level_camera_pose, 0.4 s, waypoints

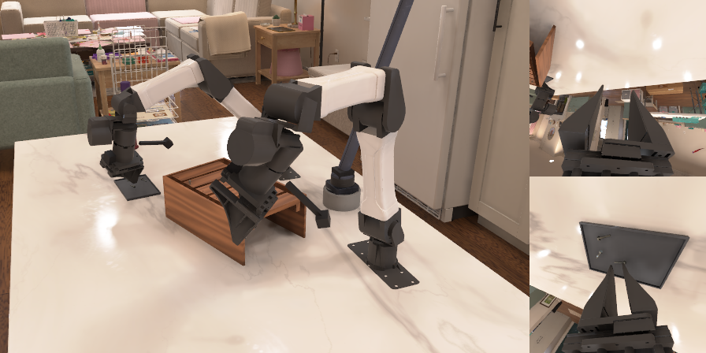R -375 651 1503, -24 94 24, 63 34 -70, 16. L -38 486 882, -56 80 19, -33 0 -95, 45. Camera 1443, 0 40 92, 100 0 0
R406663626476594524563534430016 L491622470444580519467500405045

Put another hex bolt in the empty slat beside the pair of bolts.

R406662626473593526593532484016 L491621471444581518468499405045
